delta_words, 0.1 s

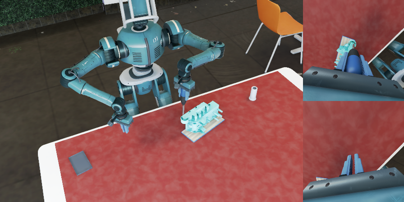R -243 1309 1195, 5 100 1, -88 4 47, 9. L 98 1139 1273, -3 100 -1, -72 -2 70, 34. Base. Camera 1454, -5 67 74, 100 7 0

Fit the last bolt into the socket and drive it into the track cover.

R left 6 down 3 tipnear 1 ccw 4 tipleft 3 open 1 L right 5 down 7 away 2 tipright 1 close 10 B500500500
